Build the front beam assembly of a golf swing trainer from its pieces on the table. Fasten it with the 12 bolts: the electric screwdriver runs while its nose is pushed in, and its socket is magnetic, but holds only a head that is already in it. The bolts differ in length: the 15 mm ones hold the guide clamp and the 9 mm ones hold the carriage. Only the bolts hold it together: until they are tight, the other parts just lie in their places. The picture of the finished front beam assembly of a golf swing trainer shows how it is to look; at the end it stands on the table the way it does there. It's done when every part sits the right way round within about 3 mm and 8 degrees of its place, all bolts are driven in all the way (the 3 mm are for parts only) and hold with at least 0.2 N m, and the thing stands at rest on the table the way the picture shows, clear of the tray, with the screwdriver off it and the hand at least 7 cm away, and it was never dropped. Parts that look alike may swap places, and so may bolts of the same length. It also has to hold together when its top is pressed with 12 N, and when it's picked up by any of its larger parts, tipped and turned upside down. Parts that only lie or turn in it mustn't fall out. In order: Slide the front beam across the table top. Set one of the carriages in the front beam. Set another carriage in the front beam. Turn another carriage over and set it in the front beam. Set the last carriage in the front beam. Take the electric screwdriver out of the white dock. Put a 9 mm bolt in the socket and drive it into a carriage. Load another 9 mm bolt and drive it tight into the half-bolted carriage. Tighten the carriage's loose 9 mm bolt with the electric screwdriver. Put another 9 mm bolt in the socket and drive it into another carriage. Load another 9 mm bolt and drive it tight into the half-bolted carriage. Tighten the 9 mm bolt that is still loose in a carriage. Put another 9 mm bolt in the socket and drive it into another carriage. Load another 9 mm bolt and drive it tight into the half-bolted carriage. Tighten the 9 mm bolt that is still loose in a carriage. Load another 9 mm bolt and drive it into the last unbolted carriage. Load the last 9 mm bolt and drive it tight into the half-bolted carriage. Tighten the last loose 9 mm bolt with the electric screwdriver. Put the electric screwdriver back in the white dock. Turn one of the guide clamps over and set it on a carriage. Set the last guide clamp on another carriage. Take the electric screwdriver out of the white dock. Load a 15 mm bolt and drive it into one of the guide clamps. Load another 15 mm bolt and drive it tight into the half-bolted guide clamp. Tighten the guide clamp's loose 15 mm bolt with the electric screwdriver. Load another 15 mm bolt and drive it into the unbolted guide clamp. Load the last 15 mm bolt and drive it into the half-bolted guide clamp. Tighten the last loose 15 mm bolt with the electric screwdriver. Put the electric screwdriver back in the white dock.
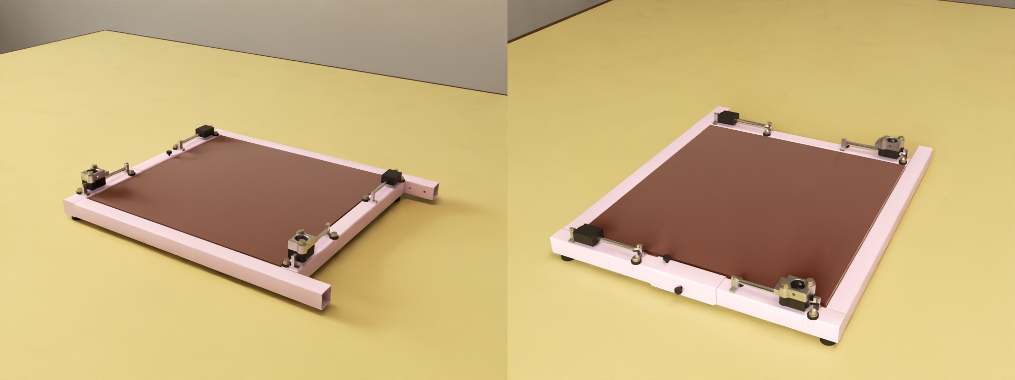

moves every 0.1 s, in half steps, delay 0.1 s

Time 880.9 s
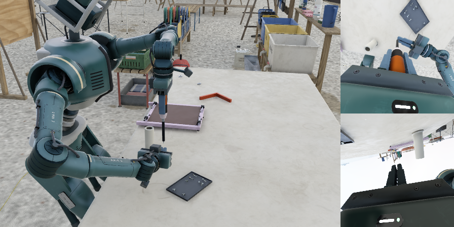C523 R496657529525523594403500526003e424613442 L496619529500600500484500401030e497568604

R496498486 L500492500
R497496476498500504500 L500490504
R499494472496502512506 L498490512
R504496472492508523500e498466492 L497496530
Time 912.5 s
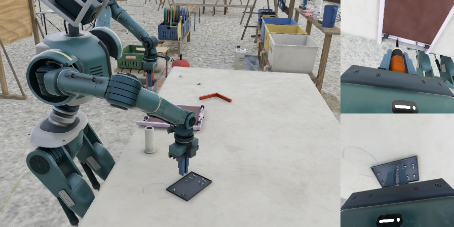C523 R515674515500600501567499574009e471578469 L476644670500600500483500401030e419546694

L502500501
hold
L497500501
hold
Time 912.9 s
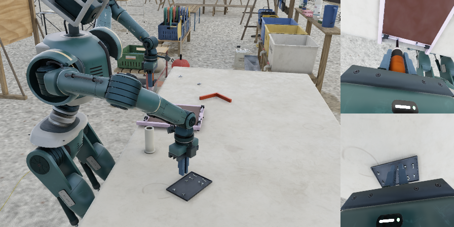C523 R515674515500600501567499574009e471578469 L476644670500600500483500401030e419546694

L498500499
L499500497
L500502496
L502500496
L502500501
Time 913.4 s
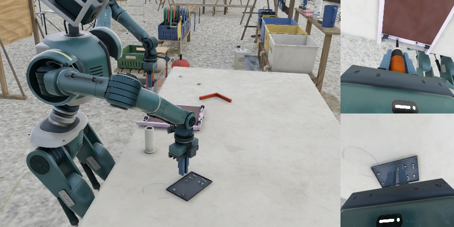C523 R515674515500600501567499574009e471578469 L476645669500600500483500401030e419547694

hold
L499500502
hold
hold
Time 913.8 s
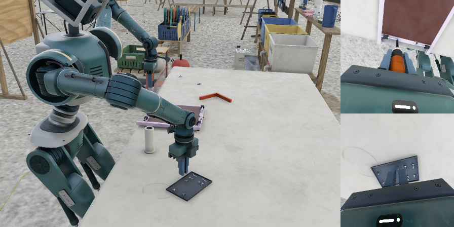C523 R515674515500600501567499574009e471578469 L476645670500600500483500401030e419547694

hold
hold
hold
Le510482490
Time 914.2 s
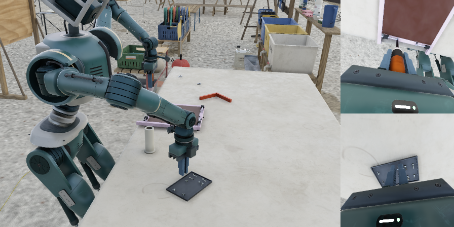C523 R515674515500600501567499574009e471578469 L476645670500600500483500401030e419547694

hold
L500504500
L502510501
L502512501
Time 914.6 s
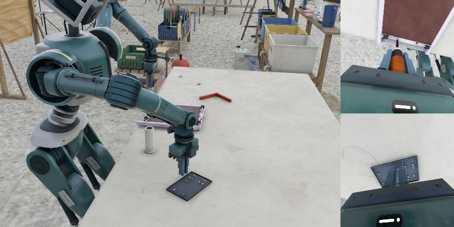C523 R515674515500600501567499574009e471578469 L476645670500600500483500401030e421545693

L502508501
hold
L502506501
L502508501
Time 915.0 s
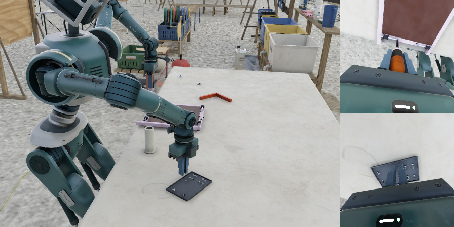C523 R515674515500600501567499574009e471578469 L476646670499600500483500401030e421545694

hold
L500508500
hold
L502508501
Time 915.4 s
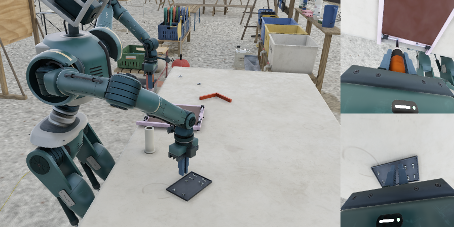C523 R515674515500600501567499574009e471578469 L476646670500600500483500401030e422545694

L502508501
hold
L500508500
hold
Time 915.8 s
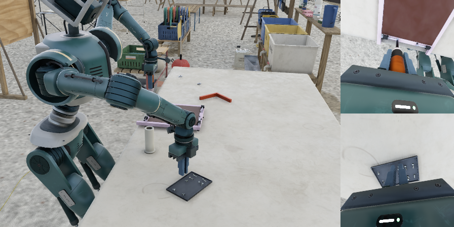C523 R515674515500600501567499574009e471578469 L476647670499600500483500401030e422545694

L502508501
L502508501
hold
L502510501
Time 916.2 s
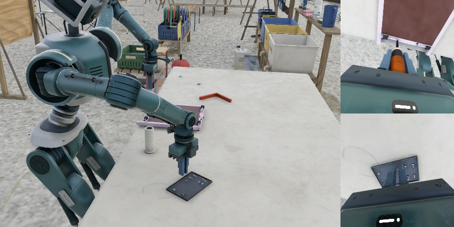C523 R515674515500600501567499574009e471578469 L476647670499600500483500401030e422545694

hold
hold
hold
hold
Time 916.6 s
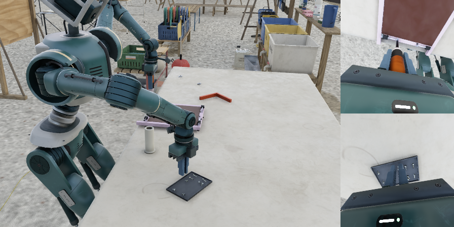C523 R515674515500600501567499574009e471578469 L476647670499600500484500401030e422546694

hold
hold
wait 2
Le509492496
hold
